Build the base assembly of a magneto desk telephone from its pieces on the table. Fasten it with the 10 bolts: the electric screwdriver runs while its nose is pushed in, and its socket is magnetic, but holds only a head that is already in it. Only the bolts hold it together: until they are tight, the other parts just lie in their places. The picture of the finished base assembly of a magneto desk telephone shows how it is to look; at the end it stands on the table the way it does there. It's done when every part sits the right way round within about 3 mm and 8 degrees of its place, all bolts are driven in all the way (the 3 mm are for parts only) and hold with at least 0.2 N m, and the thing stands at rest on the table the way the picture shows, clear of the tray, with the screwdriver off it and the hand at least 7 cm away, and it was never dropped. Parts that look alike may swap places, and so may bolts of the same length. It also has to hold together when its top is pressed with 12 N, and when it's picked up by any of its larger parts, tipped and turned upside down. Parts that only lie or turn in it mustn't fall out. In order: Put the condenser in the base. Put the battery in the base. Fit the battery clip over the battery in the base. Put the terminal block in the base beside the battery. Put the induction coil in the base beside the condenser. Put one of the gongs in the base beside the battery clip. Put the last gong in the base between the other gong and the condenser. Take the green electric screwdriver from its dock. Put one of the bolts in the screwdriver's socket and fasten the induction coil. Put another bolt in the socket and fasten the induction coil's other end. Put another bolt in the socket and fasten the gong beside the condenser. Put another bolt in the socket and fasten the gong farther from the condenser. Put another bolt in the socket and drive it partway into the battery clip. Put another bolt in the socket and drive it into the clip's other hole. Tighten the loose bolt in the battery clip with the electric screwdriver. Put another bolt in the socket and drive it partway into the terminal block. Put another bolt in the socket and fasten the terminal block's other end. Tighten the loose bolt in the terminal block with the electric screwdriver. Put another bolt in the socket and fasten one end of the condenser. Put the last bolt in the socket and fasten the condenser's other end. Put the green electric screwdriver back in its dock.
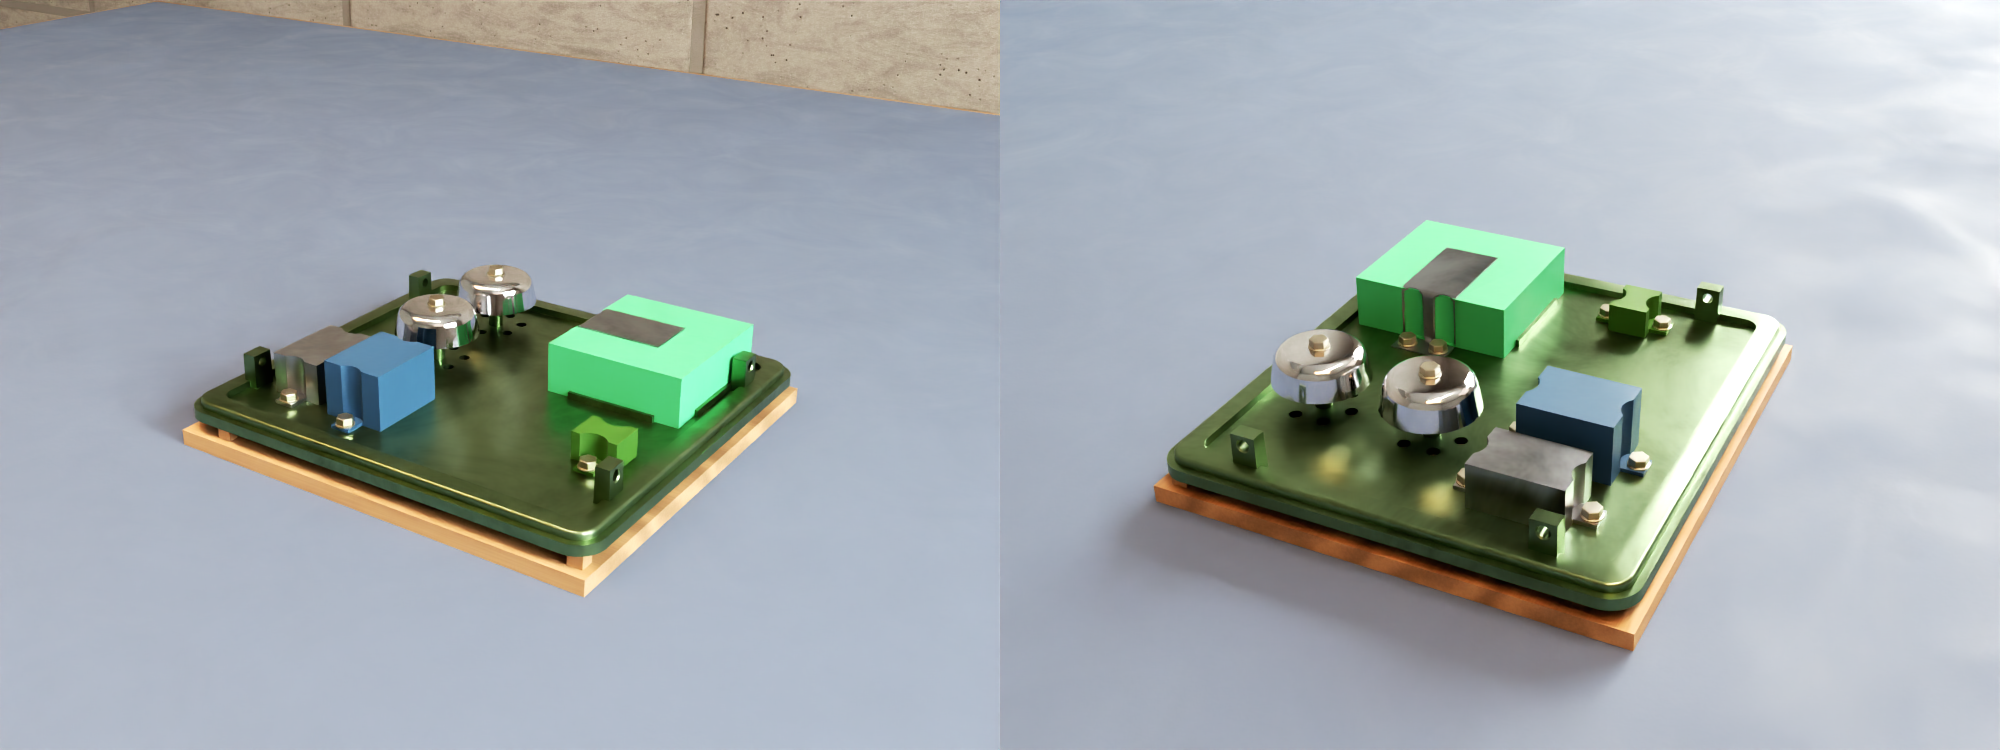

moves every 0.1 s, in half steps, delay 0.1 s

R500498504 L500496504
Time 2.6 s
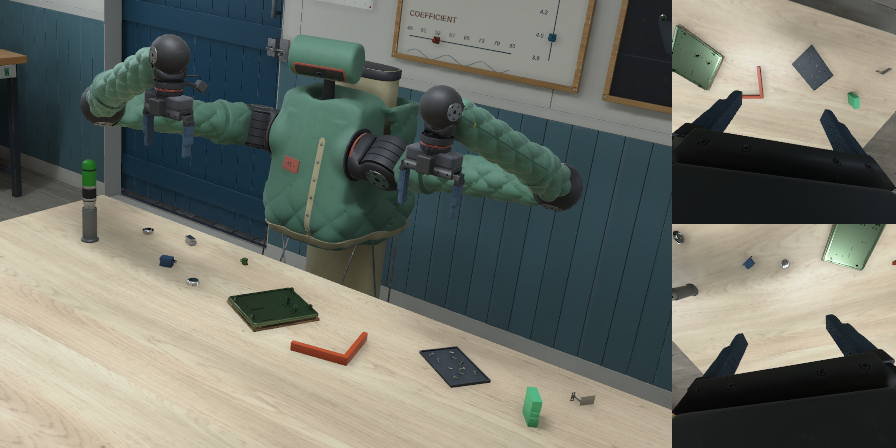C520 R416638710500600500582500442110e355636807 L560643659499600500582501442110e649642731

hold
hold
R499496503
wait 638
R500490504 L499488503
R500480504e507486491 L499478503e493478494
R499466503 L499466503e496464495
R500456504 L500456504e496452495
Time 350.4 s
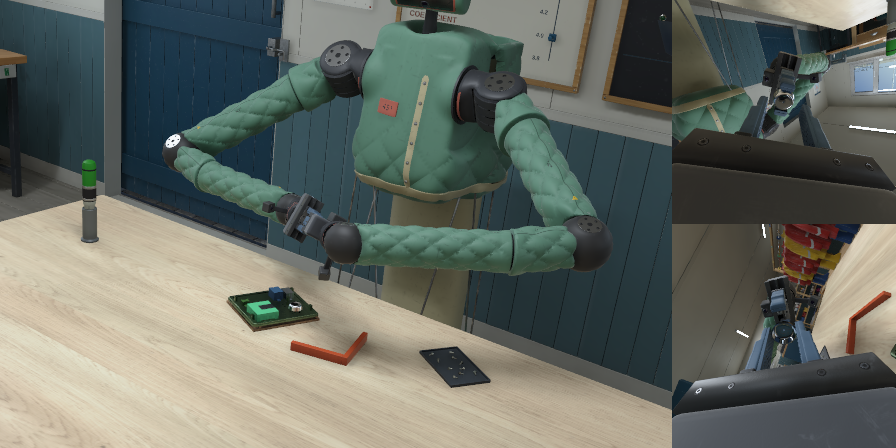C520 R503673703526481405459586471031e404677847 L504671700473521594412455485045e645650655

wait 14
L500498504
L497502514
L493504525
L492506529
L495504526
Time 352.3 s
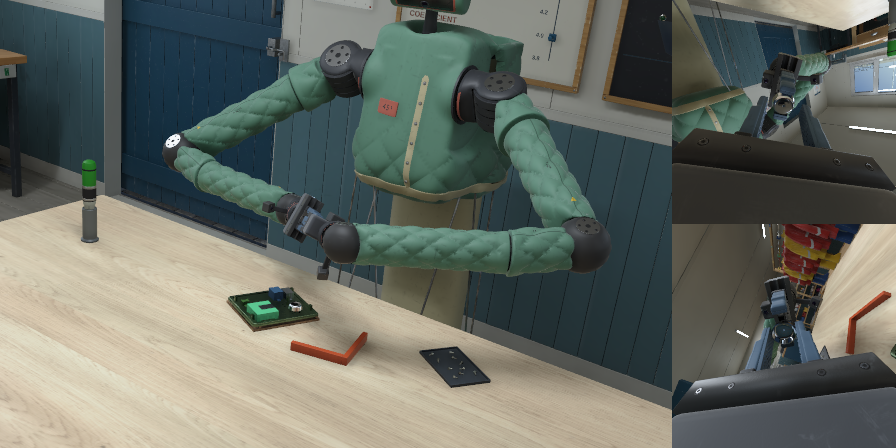C520 R503673703526481405459586471031e403677847 L503672703473521594412455485045e644651655

L498502516
hold
hold
L501498502500502500484
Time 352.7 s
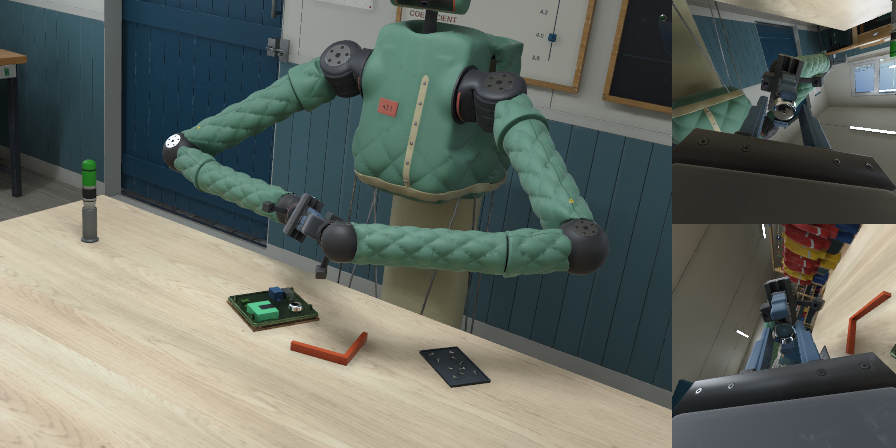C520 R503673703526481406459586471031e403677847 L502673705473521594412455485045e644652655

Le488498496
hold
hold
hold
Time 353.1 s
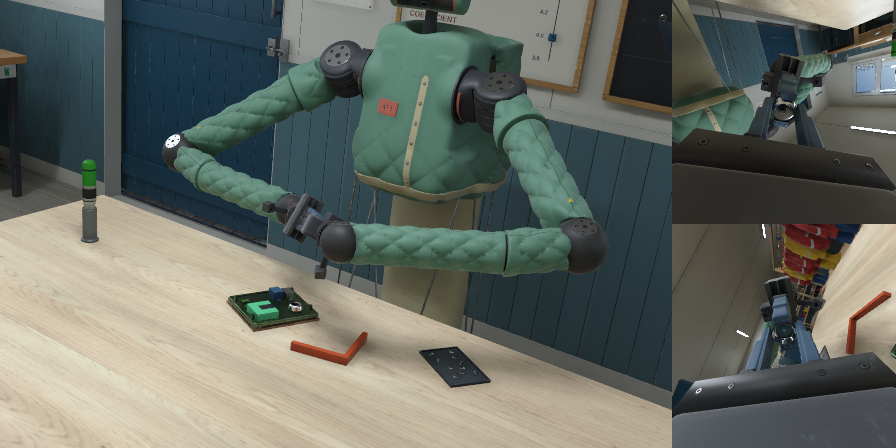C520 R503673703526481406459586471031e403677847 L502673705474521594412455486032e643651655

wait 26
R501498502500500500514
R501498502500500500511
hold
hold
R501496504
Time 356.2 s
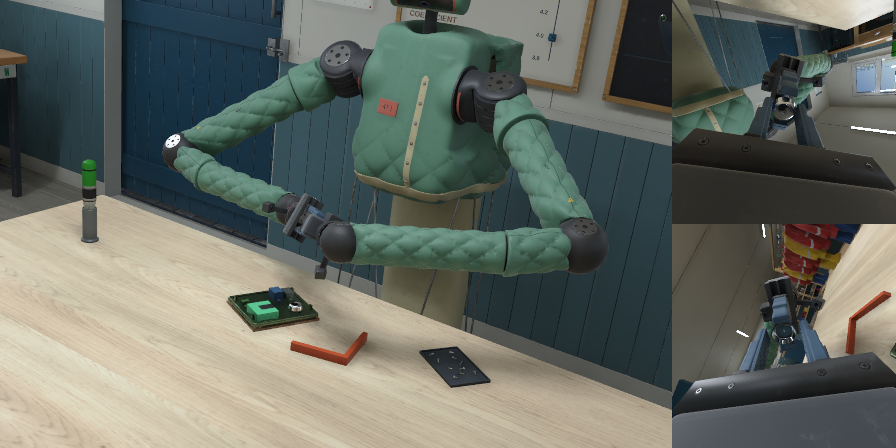C520 R503673703526481405459586471042e403677847 L502673705474521594412455486032e643651655

R498498516
R491502532502500499500
R474512554514498492500
R458518568527498483500
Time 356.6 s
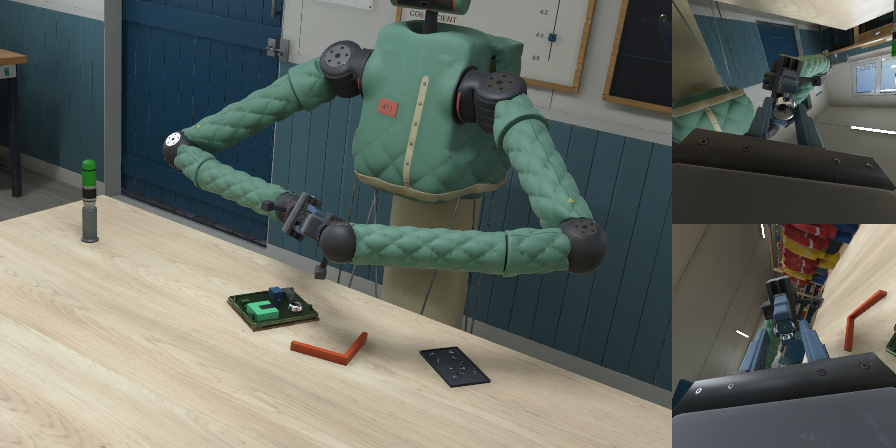C520 R502674706526482405459587472042e403676850 L502673705474521594412455486032e643651655

R447522562543498472500e457414565 L499502503496498500500
R443524546553500466500 L498508501490498496500
R445522535557504464500 L495520498479498491500
R446522537559508465500 L492532497471500486500
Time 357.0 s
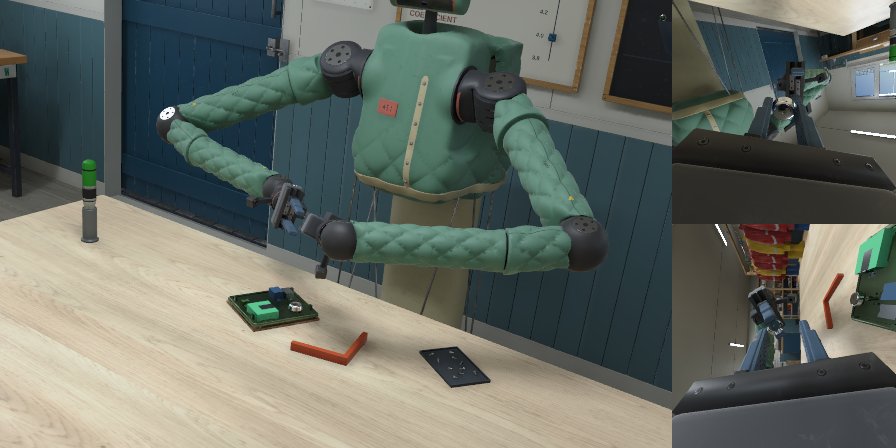C520 R491679718526506404479598501042e396661863 L502675705474525593411456487032e643651655

R447520541558510466500 L491540495462498485500e471458481
R451516539555510469500 L491542495459498484500
R447516541555516469500 L490542491454496482500
R446516537555522471500e480404504 L488544492453496480500
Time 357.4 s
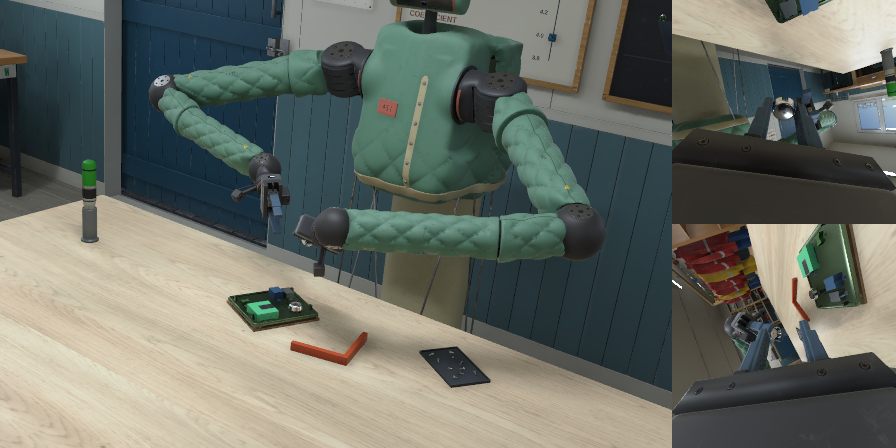C520 R480683726524538411503592540042e389639869 L500684704477551583407464497032e639643651

R444518538556528473500 L487544488452496483500
R442518538557530475500 L485546489452496483500
R445520541557532475500 L484548487451494481500e438452484
R447516541558534477500 L484546487451494481500
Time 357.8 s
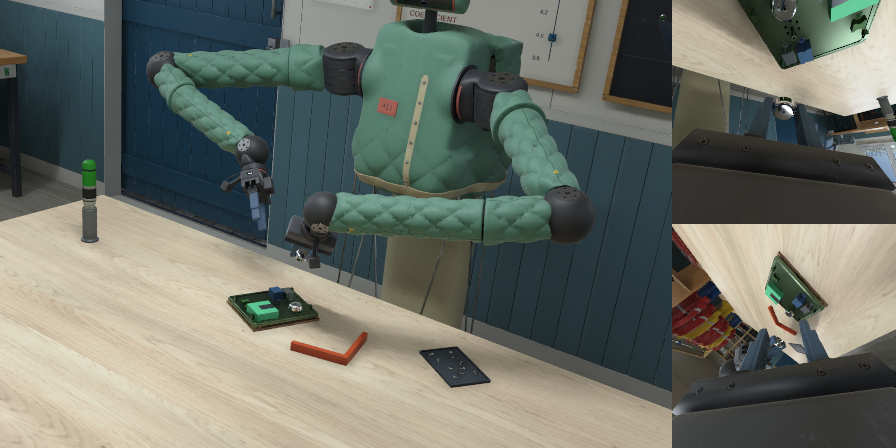C520 R468687734518565427530567568042e386623872 L496694702483578561403477503032e631633648

R448516542555536482500 L485542489450494483500
R444518542554540485500e495468483 L486542493451494485500
R444520542552544490500 L488536492454494486500
R444518542552546494500 L491536488453492484500
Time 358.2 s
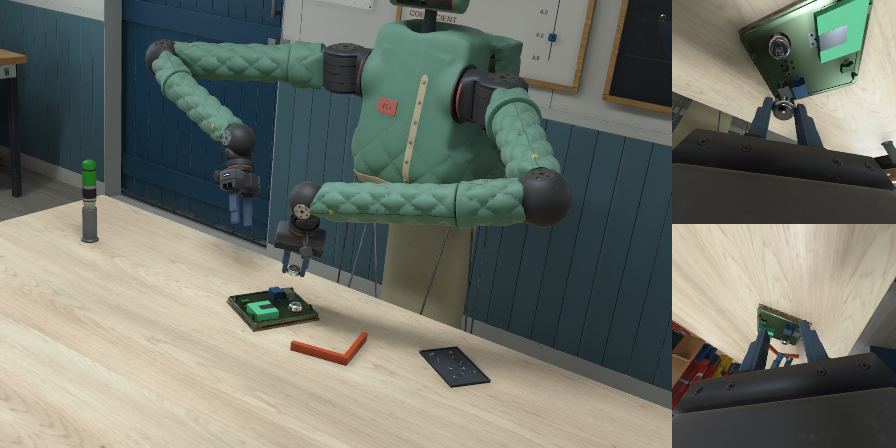C520 R457691742512587451557534575042e385614873 L493703700492595530401490505032e617624646

R444516542551548499500 L493538488458494487500e421478502
R444512542549548500500e494486464 L494540490466496490500
R448508538544544502500 L498542494478498494500
R458504534538538504500 L499540498
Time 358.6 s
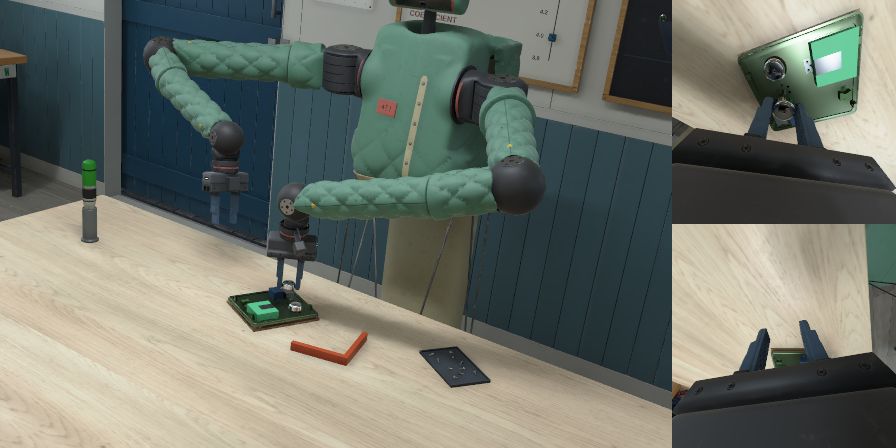C520 R445695751504598481581508558042e384611869 L491712697500600504400500502032e603619646

R472506526529528503500 L504536500
R481500516519520503500 L504522499
R490498508510510503500 L502510499
hold
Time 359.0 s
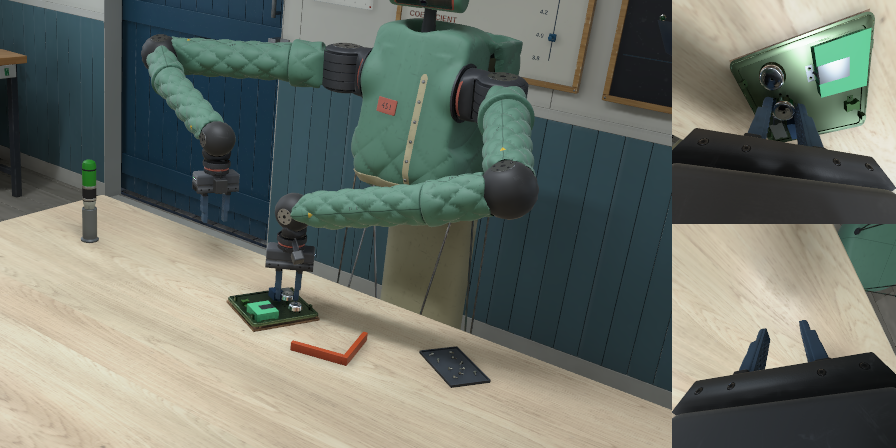C520 R439696756500600498590500543042e384609866 L491719697500600501400500502032e600622647

L501498502
R503498501501500502500
hold
R502498499
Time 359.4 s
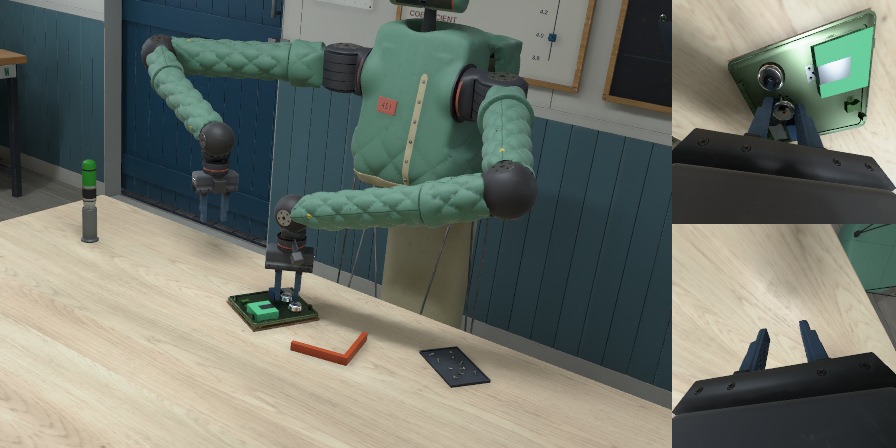C520 R438696756500600500590501543042e384609866 L490719697500600501400500502032e599622647

hold
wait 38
L503498501
L505504502498498501500
L505506502497498499500
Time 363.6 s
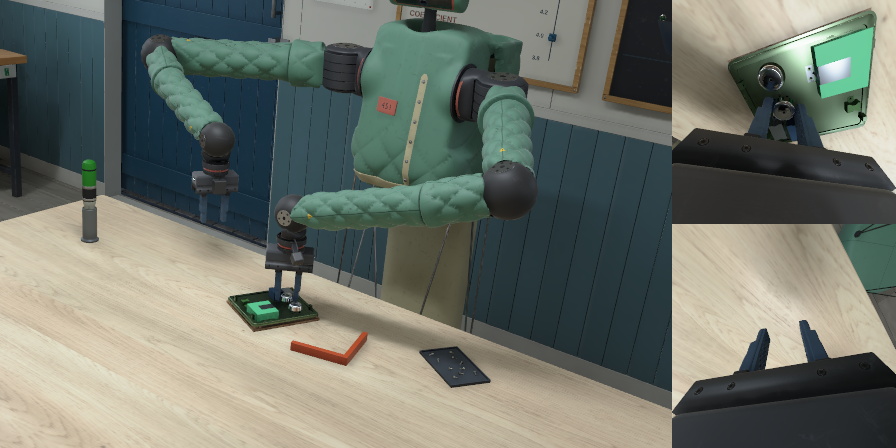C520 R438696756499600500590501543042e384609865 L490719697500600501400500502032e600622647

L505506502
L503502501
L504504500
hold
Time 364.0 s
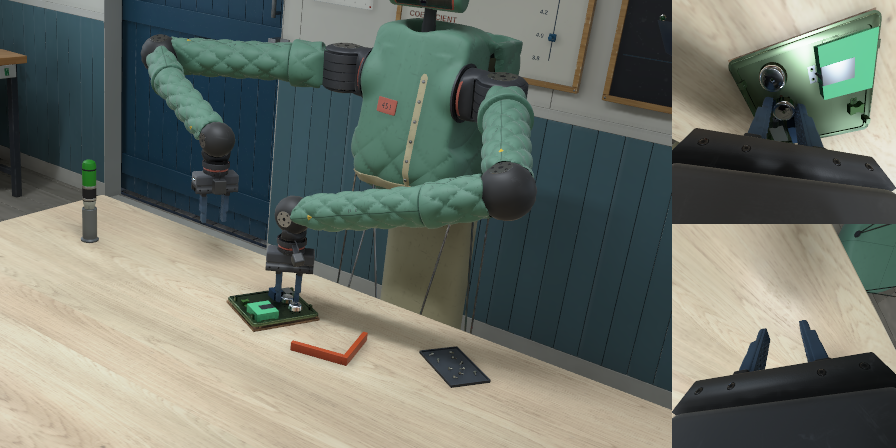C520 R438696756499600500590501543042e384609865 L491720697501600500400501501032e599623647

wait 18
L506502498
hold
hold
L504502499
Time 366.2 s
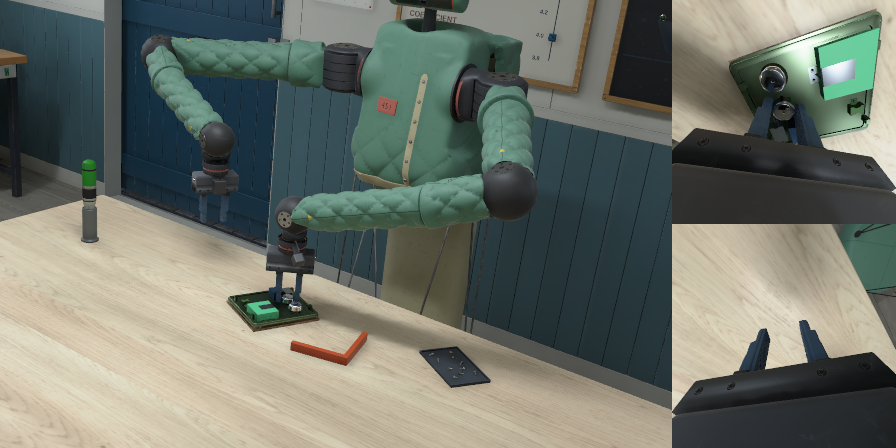C520 R438696756499600500590501543042e384609865 L491720697501600501400501501032e600623647

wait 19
L502500499
hold
L501500497
hold
hold
hold
hold
hold
hold
hold
hold
hold
hold
hold
hold
hold
hold
hold
hold
hold
L503500501500500500514
L503500501500500500508
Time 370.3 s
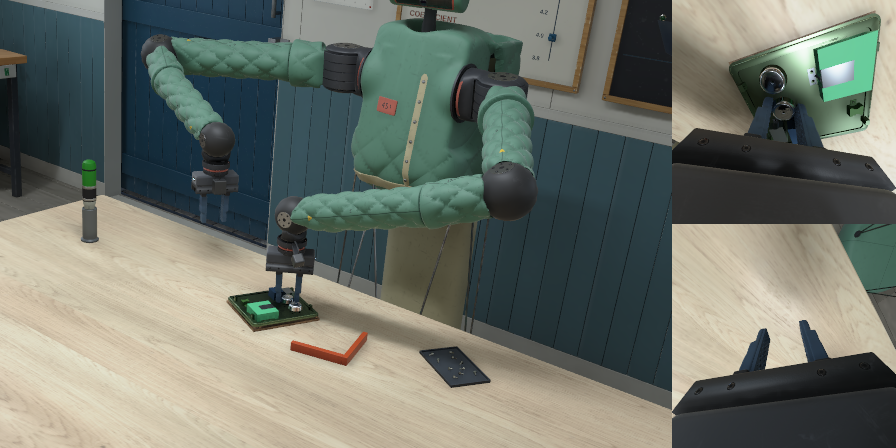C520 R438696756499600500590501543042e384609865 L491720696501600501400501501032e599623647

hold
hold
hold
L503486501
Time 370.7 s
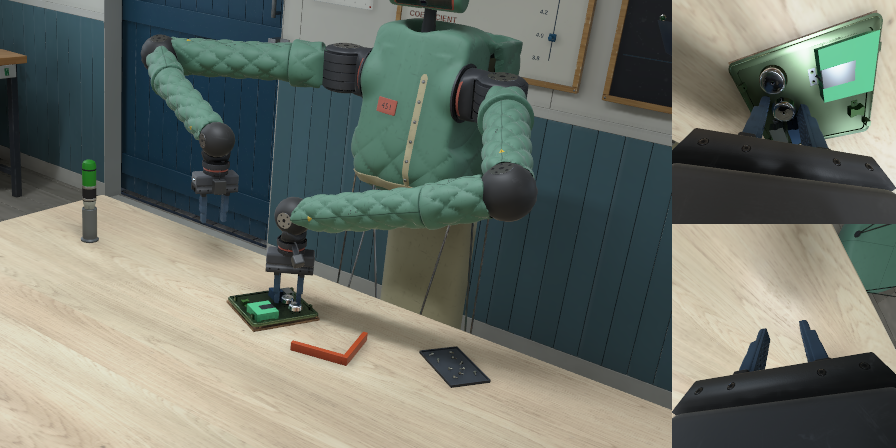C520 R438696756499600500590501543042e384609865 L491721696501600501400501501040e599623647

L503474501
L501462502
L500456500
L502462499
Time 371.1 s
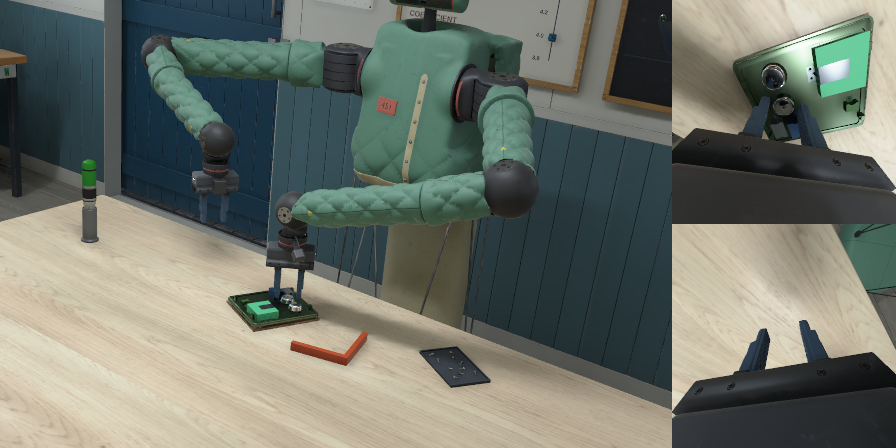C520 R438696756499600500590501543042e384609865 L491716697501600501400501501040e600621647

L502474499
L501486502
hold
L503498501
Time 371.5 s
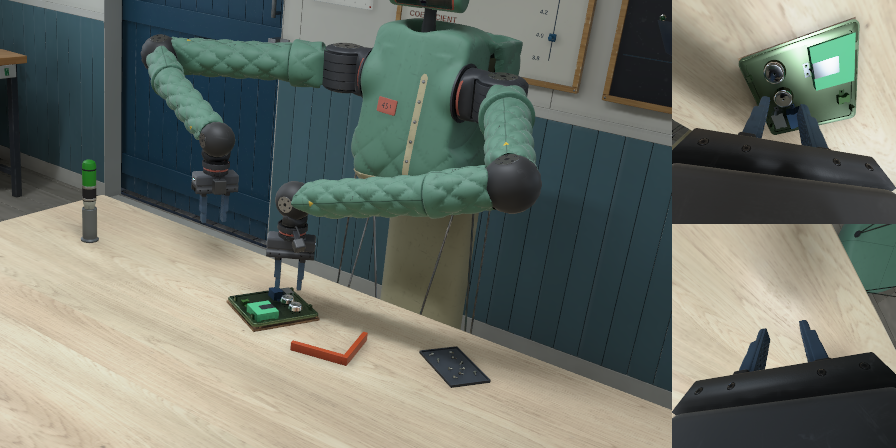C520 R438696756499600500590501543042e384609865 L491711696501600501400501501040e600618646

hold
hold
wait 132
R503492501500502500515 L504492500501500502490
R501482504 L506482498
